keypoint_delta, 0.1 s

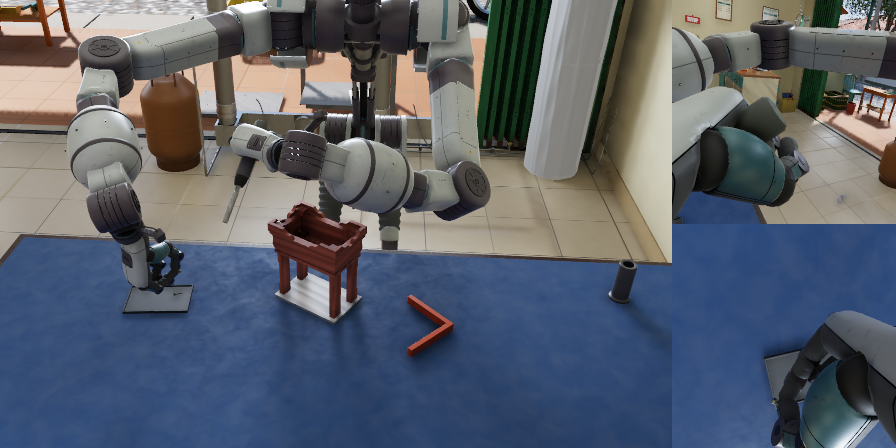R -350 923 1221, 50 54 67, -47 83 -31, 0, tips 25 51 133, 28 66 135, 9 55 82. L -176 718 1373, -6 68 73, 93 31 -21, 0, tips 47 -80 126, 30 -52 80, 7 -50 80. Base. Camera 1803, 0 55 83, 100 0 0

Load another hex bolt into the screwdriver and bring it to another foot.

R509501487497480515503482513t501502499i501497498m500500503 L500499500500501500500501500t496491493i502496489m500498495 B500500500
